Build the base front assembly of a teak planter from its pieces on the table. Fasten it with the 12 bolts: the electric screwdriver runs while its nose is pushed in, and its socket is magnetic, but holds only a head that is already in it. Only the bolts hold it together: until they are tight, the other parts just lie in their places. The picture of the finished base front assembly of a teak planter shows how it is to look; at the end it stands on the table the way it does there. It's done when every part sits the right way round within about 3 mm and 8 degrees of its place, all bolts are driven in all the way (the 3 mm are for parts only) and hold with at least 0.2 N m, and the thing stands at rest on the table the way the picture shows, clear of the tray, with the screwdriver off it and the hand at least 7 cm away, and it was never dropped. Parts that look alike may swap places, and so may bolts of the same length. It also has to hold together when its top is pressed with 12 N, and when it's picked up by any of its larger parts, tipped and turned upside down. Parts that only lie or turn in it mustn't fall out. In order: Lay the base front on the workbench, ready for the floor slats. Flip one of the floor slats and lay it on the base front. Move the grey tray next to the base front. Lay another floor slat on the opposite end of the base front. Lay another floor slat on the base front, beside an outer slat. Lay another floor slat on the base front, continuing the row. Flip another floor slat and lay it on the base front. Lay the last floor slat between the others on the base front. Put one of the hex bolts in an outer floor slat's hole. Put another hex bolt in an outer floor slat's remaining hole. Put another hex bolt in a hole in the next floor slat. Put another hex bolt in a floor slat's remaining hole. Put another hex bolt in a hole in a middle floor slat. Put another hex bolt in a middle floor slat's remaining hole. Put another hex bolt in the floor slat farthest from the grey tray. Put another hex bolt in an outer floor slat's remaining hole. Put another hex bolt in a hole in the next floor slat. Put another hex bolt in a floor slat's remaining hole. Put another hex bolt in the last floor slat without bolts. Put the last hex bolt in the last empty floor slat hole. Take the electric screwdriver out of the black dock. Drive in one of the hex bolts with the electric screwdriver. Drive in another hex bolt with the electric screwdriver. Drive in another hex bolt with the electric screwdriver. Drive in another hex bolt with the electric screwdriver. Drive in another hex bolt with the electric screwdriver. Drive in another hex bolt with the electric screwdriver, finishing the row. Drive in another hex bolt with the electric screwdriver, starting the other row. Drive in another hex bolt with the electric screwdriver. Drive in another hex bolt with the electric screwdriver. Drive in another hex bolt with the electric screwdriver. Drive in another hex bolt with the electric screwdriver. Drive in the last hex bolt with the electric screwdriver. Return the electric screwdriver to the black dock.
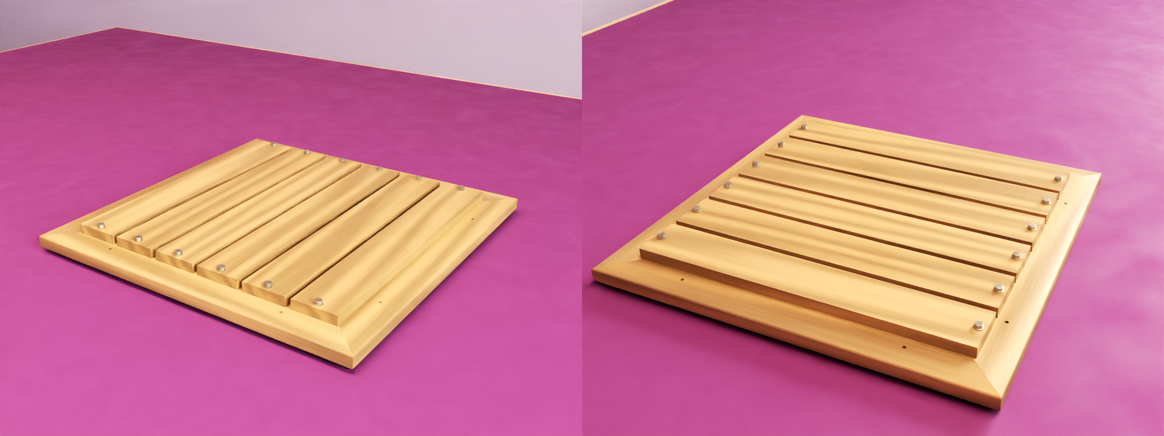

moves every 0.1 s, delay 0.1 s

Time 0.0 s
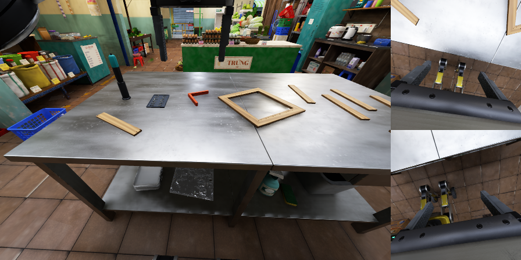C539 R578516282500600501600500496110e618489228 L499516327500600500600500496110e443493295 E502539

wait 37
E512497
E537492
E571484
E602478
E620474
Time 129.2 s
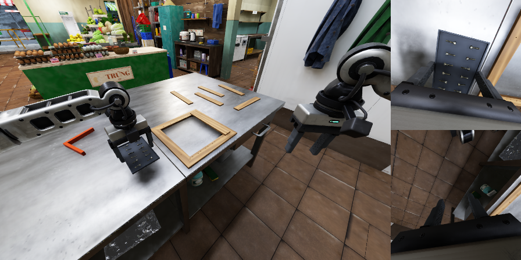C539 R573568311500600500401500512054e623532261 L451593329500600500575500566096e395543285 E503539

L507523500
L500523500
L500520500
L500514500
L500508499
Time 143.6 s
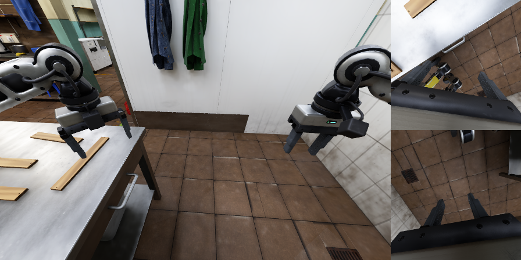C539 R573569311500600500401500511054e622533266 L438569317500600499575500567110e384534277 E503539

B563500503
B559500503
L501499500 B555500503
B550500503
B545500502
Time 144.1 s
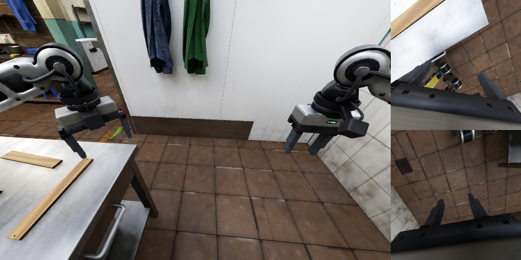C539 R572569311500600500401500511054e622533262 L438569317500600499575500567110e384534273 E503539

R501500499 B540500502
L501500500 B534500501
B528500501
B521500501
R500499499500501500500 B515500501
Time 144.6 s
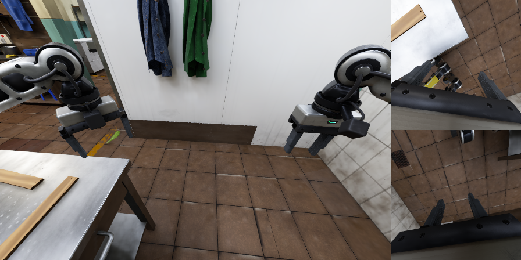C539 R573569311500600500401500511054e622533263 L438569317500600499575500567110e384534274 E503539

B508500501
R501500499 L501500500500501500500
R501500499
hold
R500500500
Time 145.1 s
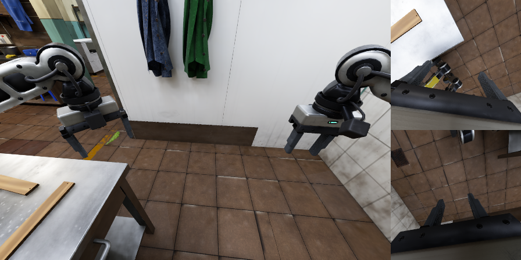C538 R573569311500600500401500512054e623533262 L438569317500600499575500566110e384534274 E503539

hold
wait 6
E507499
E528496
E561492
E594488
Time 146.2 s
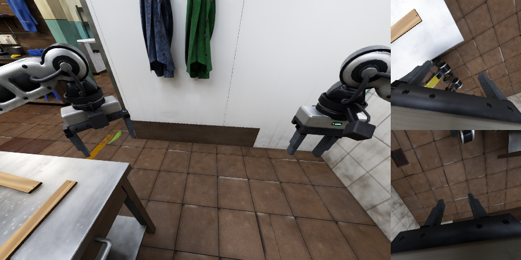C538 R578569306500600500402500518054e624533254 L444569320500600499579500562110e387534281 E506538

E617486
E624485
E612486
E584490
hold
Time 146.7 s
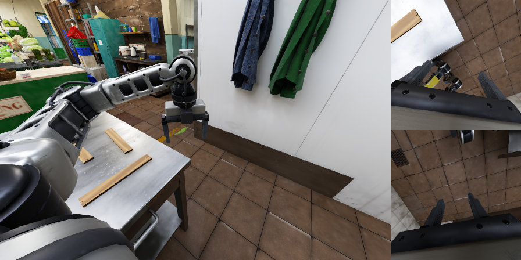C534 R609571250500600500428500569054e619534181 L505571336500600499600500508110e436536334 E540534

hold
hold
hold
hold
hold
hold
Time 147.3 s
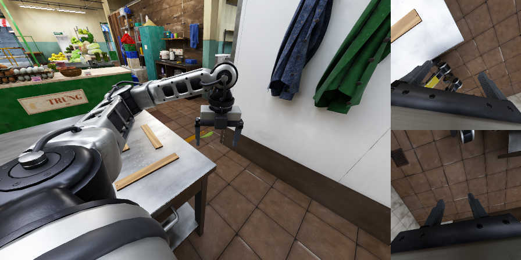C533 R611571237500600500437500577054e613535167 L518571335500600499600500496110e449536341 E547533

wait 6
L500500500500500500460
L498500502500499500460
L494501504500499500460
L486502511500497500478
L476502519500494500500
L468503525500492500500
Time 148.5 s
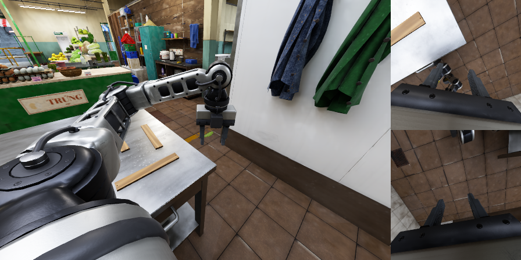C533 R611571237500600500437500577054e613535167 L512572339500600499600500501058e443536339 E547533

L464503528500491500500
L463504529500490500500
L462504529500490500500
L462505529500490500500
L463505529501490500500
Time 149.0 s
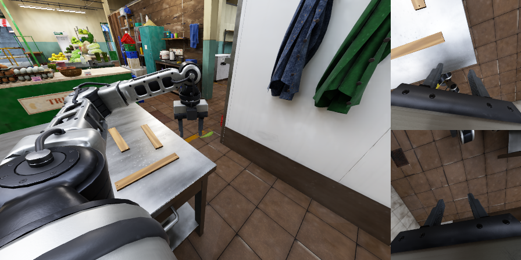C533 R611571237500600500437500577054e613535167 L492574354500600499598500519058e426535332 E547533

L463504529501490500500
L462504529500491501500
L462503530500491500500
L463504530500490500500
L462504529500490500500
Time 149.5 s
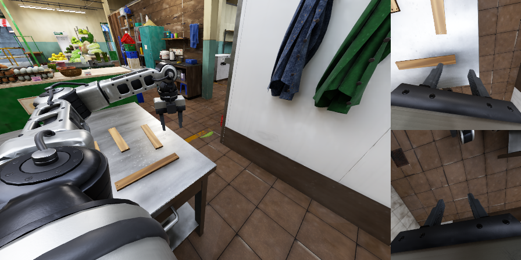C533 R611571237500600500437500577054e613535167 L474576369501600499594500534058e418534326 E547533

L462504529501490501500
L462504530501490501500
L462504530500491500500
L464504528500491500500
L468504525501492500500
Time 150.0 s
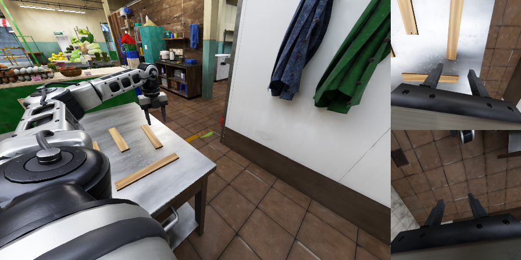C533 R611571237500600500437500577054e613535167 L452578386501600499585500552058e416533324 E547533

L476503519501494501500
L486501512501496501500
L494500505
L498500502
L500500500500500500500
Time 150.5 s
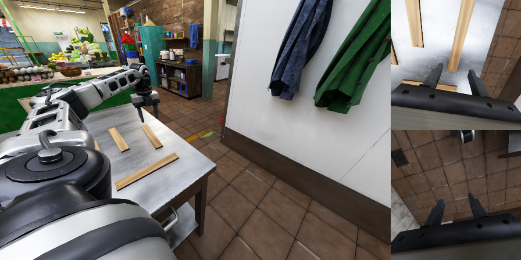C533 R611571237500600500437500577054e613535167 L445579391500600500582500557058e417534325 E547533

hold
hold
L500500500
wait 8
L500503500
L499506501
L498514501
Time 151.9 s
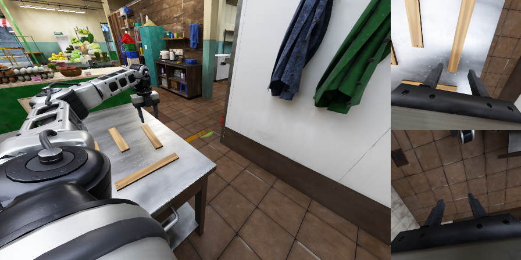C533 R611571237500600500437500577054e613535167 L445580391500600500582500557058e417534325 E547533

L498524502
L498532503
L498536504
L498535504501500500500
L498532503
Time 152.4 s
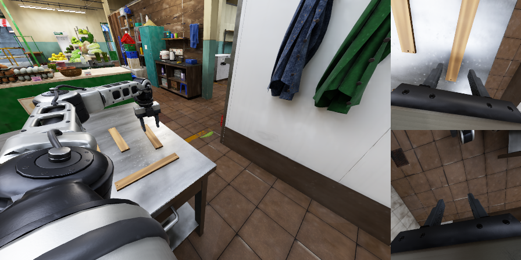C533 R611571237500600500437500577054e613535167 L444597393500600500582500557058e418535326 E547533

L498523502
L499514501
L499506501
hold
L500500500
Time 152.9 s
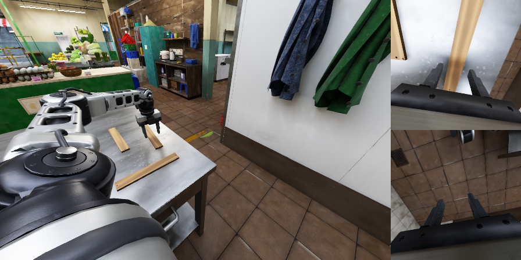C533 R611571237500600500437500577054e613535167 L443604394500600500582500557058e419536327 E547533

hold
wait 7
L500502500
L500504500
L500507499
L500509499
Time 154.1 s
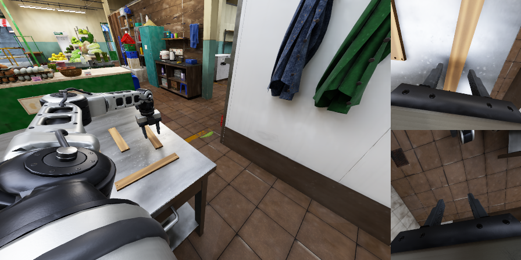C533 R611571237500600500437500577054e613535167 L443605394500600501582500557058e419537327 E547533

L500510499
L500509500
L499508500
L500505500
L500503500
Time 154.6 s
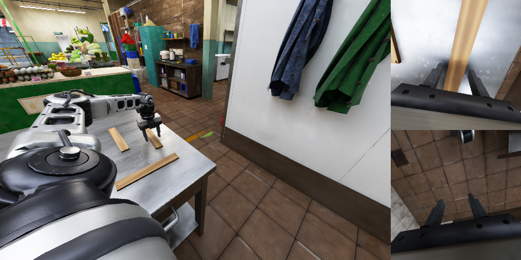C533 R611571237500600500436500577054e613535167 L443610393500600501582500557058e419537327 E547533

hold
hold
L500500500500500500460
L500500500500500500460
L500500500500500500462
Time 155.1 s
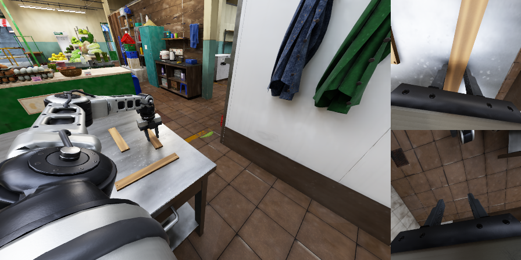C533 R611571237500600500437500577054e613535167 L443610393500600501582500557038e419538327 E547533

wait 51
L500497500
L500494500
L500486500
L500478500
L502473499
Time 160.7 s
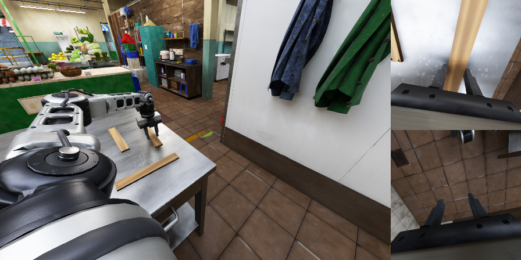C533 R611571237500600500437500577054e613535167 L443606393500600501582500557038e419537327 E547533

L505471496
L514474489
L523479481
L533484474
L537487471
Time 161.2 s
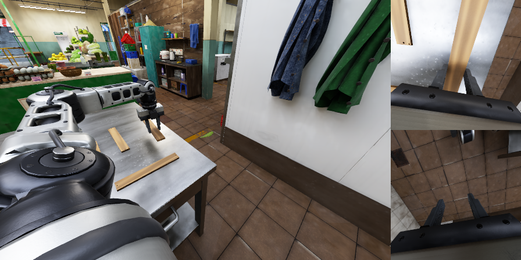C533 R611571237500600500437500577054e613535167 L450593388500600501582500557038e416534324 E547533

L539488470
L539488469
L539488469
L540487469
L540488469
